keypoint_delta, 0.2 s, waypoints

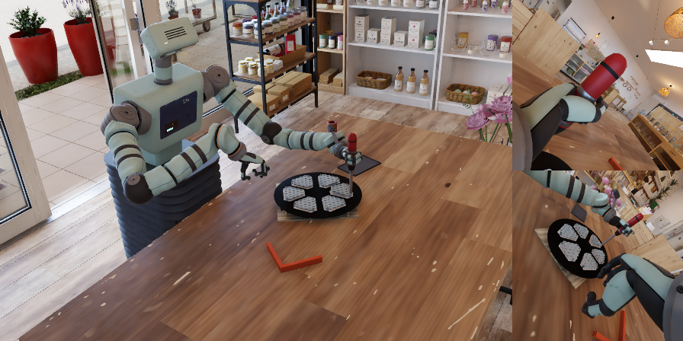R -60 842 1476, 0 100 0, 97 0 22, 18, tips 14 18 91, 14 60 92, 5 36 62. L 237 818 1506, -46 -3 -89, -89 2 46, 0, tips 30 -55 85, 17 -30 60, 5 -29 59. Base. Camera 1007, -3 48 88, 100 7 0

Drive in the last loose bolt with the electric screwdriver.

R500500500496500499505500501t500500500m500500500 L500501500500498500500498500t498497498i502492487m500491488
